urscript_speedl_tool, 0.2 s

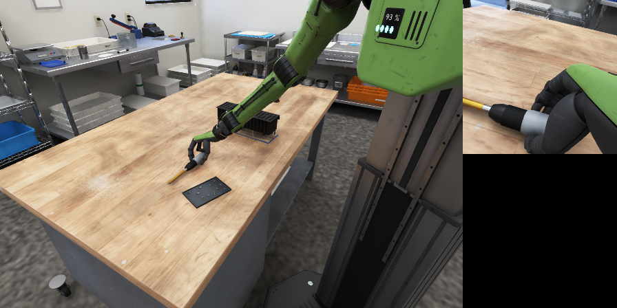R -143 586 874, -28 91 -30, -84 -7 54, 31, tips 15 22 124, 24 68 125, 6 68 125, -10 40 65. Base. Camera 606, 0 54 84, 100 0 0

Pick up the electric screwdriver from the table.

speedl(in_tool([0.000, 0.000, 0.000, 0.00, 0.00, 0.00]), a=5)
rq_move(214)
set_thumb([0.000, 0.019, -0.003])
set_index([-0.002, -0.006, -0.001])
set_middle([0.000, -0.008, -0.001])
set_ring([0.000, -0.002, -0.008])
set_base([0.000, 0.000, 0.00])
